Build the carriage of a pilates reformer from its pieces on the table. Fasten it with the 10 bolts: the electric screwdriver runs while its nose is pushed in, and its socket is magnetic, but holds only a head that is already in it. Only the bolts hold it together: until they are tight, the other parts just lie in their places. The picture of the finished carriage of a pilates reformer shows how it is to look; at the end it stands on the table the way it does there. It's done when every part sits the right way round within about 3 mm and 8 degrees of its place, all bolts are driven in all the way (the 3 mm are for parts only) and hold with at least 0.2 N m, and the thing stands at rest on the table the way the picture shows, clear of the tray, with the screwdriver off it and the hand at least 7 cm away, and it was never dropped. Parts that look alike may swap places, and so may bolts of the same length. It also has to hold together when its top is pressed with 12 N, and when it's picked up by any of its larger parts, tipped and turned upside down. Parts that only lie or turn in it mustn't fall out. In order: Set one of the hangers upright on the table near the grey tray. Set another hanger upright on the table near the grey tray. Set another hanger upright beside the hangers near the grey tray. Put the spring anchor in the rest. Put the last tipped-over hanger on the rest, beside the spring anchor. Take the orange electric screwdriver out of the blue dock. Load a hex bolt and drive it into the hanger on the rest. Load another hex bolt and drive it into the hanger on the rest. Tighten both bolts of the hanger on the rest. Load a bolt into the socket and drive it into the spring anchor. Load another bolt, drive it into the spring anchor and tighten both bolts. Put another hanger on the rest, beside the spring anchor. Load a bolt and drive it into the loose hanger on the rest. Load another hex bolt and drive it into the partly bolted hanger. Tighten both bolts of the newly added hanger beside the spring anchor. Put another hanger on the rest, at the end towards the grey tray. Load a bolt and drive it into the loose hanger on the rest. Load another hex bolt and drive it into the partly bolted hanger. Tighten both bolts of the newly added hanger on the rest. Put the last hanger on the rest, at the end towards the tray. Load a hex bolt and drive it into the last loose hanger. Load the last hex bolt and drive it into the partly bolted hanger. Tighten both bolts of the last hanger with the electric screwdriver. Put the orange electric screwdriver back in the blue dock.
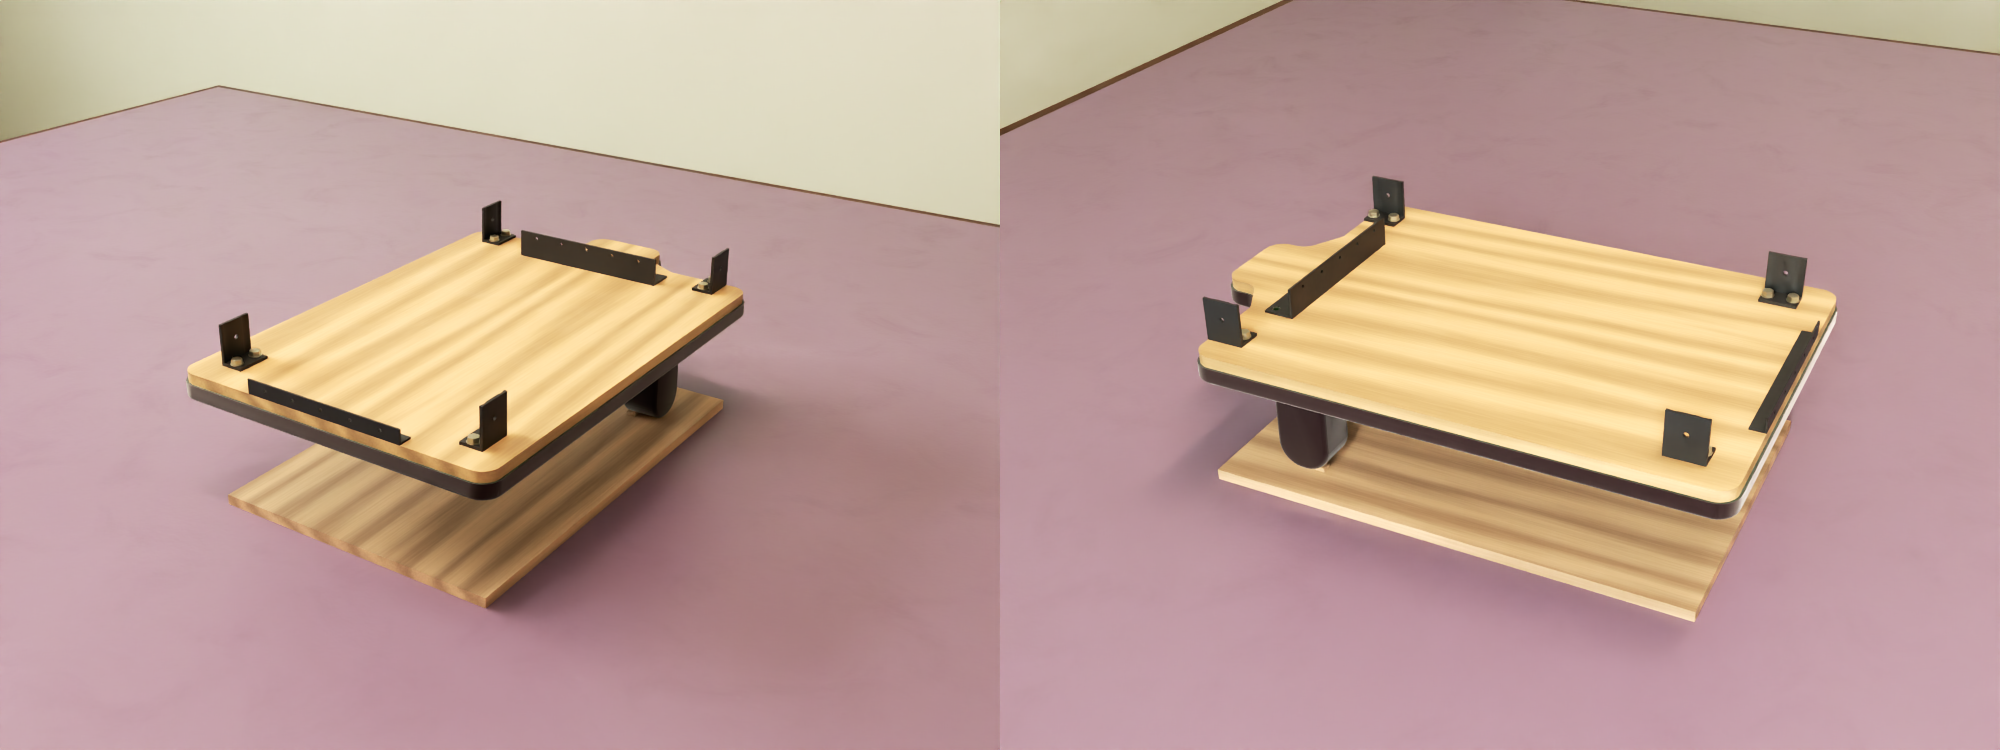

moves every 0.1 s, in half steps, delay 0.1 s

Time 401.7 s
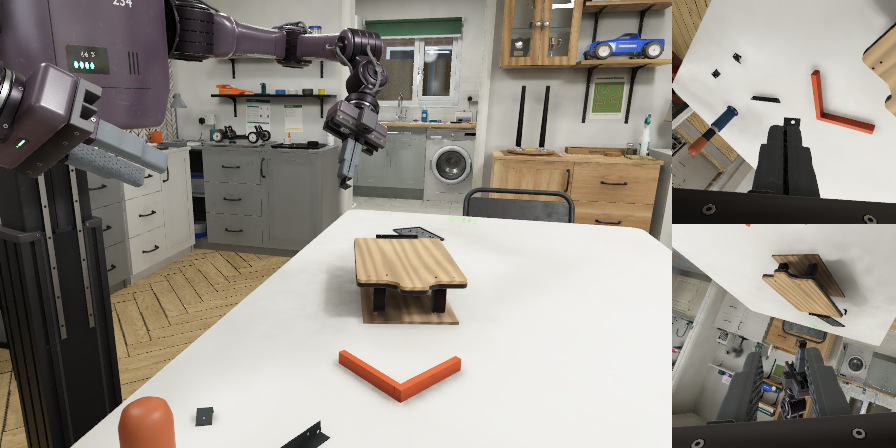C514 R454517373563546562423542548031e333467342 L506534465481578441584544531001e472467565

L540534589516510488500
L540534587516512488500
L538534587516512488500
L538536585516512488500
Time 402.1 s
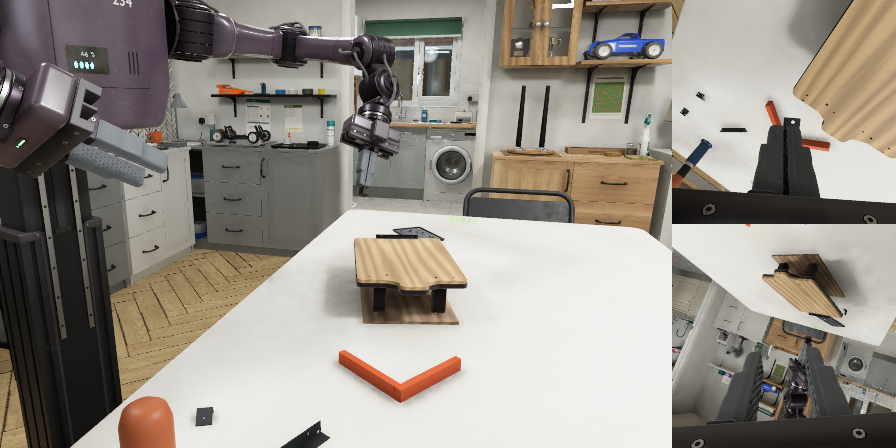C514 R454517373563546562423542548031e333467342 L515541484484586451590533528001e470467566

L538540585516512488500
L538542585516512488500
L538542585516510490500
L537542583516510490500
